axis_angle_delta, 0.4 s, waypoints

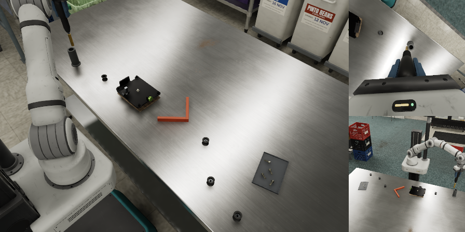R 437 568 288, 0 0 -100, -56 83 0, 35. Base. Camera -43 -594 923, 47 46 -75, 70 -72 -1

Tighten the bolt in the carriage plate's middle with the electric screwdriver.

position: 2.9 -16.6 -0.5; rotation: 0.02 0.01 -1.00 15.3; gripper: 0.1
base: 0.0 0.0 0.0
